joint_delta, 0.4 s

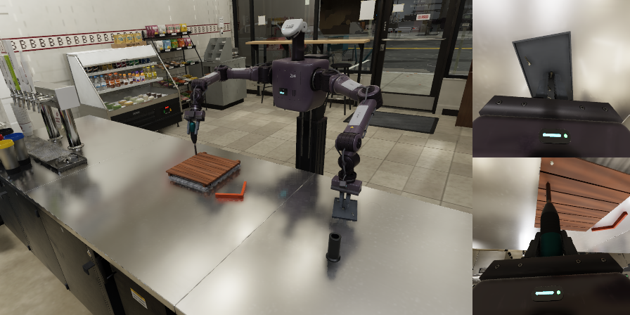R joints 93 67 -96 94 -51 3 88, 615 -301 196, 49 29 -82, -50 86 0, 36. L joints 79 68 -105 62 -66 7 -81, 461 558 19, 0 0 -100, 22 -98 0, 11. Torso joints 703. Base. Camera 1479 1051 751, -60 -68 -42, -73 68 -6

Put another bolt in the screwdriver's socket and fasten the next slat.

R501500500500498500500490 L495502500503505500502500 B500500500
